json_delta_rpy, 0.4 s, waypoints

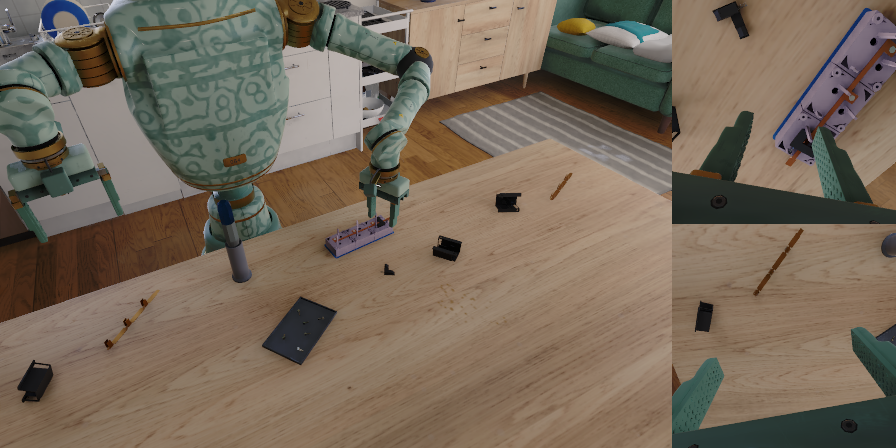R 425 -324 1077, 0 0 -100, -12 99 0, 110. L 421 277 849, -1 -1 -100, -91 -42 1, 52. Base. Camera 1148 -169 1517, -71 31 -63, 44 90 -5

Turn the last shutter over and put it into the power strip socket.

{"right": {"position": {"x": -0.1, "y": 0.1, "z": 0.1}}, "left": {"position": {"x": 65.7, "y": -28.7, "z": -2.8}, "rotation": {"roll": 0.6, "pitch": -0.4, "yaw": 25.1}}}
